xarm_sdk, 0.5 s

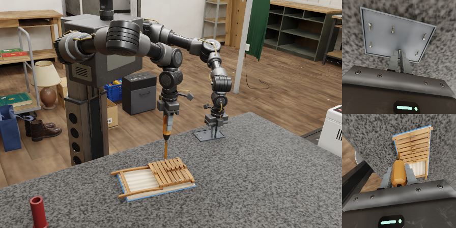R 486 -155 206, -1 -3 -100, 78 -62 0, 31. L 568 202 15, 0 0 -100, 62 78 0, 9. Base. Camera 1051 -1158 829, -43 79 -44, 86 50 5
right.set_servo_cartesian([486.0, -155.0, 205.6, 179.8, 1.7, 51.5])
right.set_gripper_position(243)
left.set_servo_cartesian([567.6, 202.2, 15.0, -179.9, -0.2, 141.6])
left.set_gripper_position(68)
base.move(0.0, 0.0, 0.0)

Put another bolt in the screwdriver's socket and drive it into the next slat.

right.set_servo_cartesian([485.1, -152.7, 206.6, 179.8, 1.8, 51.5])
right.set_gripper_position(0)
left.set_servo_cartesian([567.8, 202.2, 14.0, -179.9, -0.2, 141.6])
left.set_gripper_position(73)
